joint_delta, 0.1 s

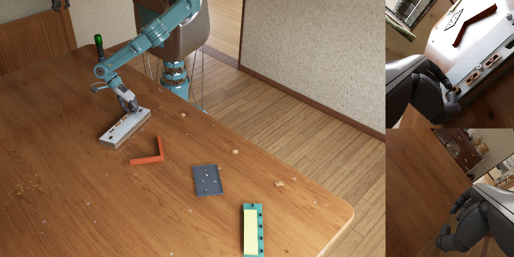R joints 44 98 -24 127 88 -60 22, 431 -370 262, 0 0 -100, 97 26 0, 15, tips 17 26 107, 17 68 108, 6 43 74. L joints 98 24 -126 71 83 -96 156, 522 329 30, -7 13 -99, 29 -95 -14, 2, tips 17 -34 106, 19 -57 108, 7 -45 66. Torso joints 254. Base. Camera 1206 1491 1044, -51 -57 -64, -74 68 -1

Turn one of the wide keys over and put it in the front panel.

R500500500500500500500501t500500500i500501500m500500500 L499499500498499501500499t500498499i501503498m500500500
